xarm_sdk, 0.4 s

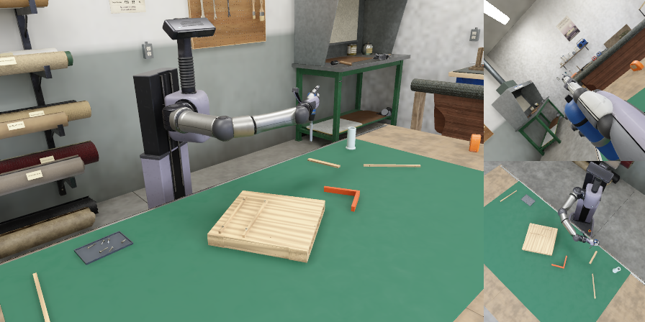R 545 114 314, -58 81 8, 82 58 3, 0, tips 56 80 67, 19 50 80, 4 44 78, -11 46 77. Base. Camera 889 -1454 654, -36 86 -37, 93 37 -4
arm.set_servo_cartesian([545.1, 114.5, 313.7, 20.6, -84.9, -75.4])
arm.set_gripper_position(0)
arm.move_thumb(55.7, 79.8, 66.9)
arm.move_index(18.9, 50.2, 80.4)
arm.move_middle(4.2, 44.4, 78.0)
arm.move_ring(-10.6, 46.2, 76.5)
base.move(0.0, 0.0, 0.0)

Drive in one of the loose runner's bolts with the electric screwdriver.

arm.set_servo_cartesian([544.9, 115.0, 314.1, 21.9, -85.1, -76.7])
arm.move_thumb(54.3, 80.4, 67.2)
arm.move_index(18.8, 49.0, 78.4)
arm.move_middle(4.1, 43.9, 75.2)
arm.move_ring(-9.6, 45.9, 75.0)
base.move(-38.7, -86.5, 0.0)
